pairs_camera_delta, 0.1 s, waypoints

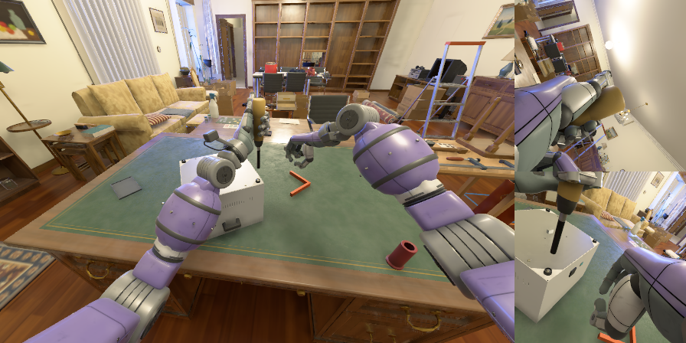R 116 -23 558, -21 78 59, -55 -59 58, 2, tips 18 35 106, 18 59 108, 6 43 74, -10 40 66. L 53 -156 450, 90 -42 -8, 22 61 -76, 0, tips 66 -95 79, 21 -32 76, 5 -28 62, -11 -27 53. Base. Head 8 36. Camera 555, 0 -81 -59

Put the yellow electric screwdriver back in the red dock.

R: position x=+1 y=+0 z=+0 grip=+1 thumb thumb_x=+0 thumb_y=+0 thumb_z=+0 index index_x=+0 index_y=+0 index_z=+0 middle middle_x=+0 middle_y=+0 middle_z=+0 ring ring_x=+0 ring_y=+0 ring_z=-1 | L: position x=+1 y=+0 z=-1 rotation rx=-0.1 ry=-0.7 rz=+0.8 thumb thumb_x=-2 thumb_y=+0 thumb_z=+1 index index_x=+0 index_y=+0 index_z=-4 middle middle_x=+0 middle_y=-2 middle_z=-1 ring ring_x=+0 ring_y=-2 ring_z=-3 | base forward=-1 left=-7 turn_left=+0.0 | head pan=-0.1 tilt=+0.2
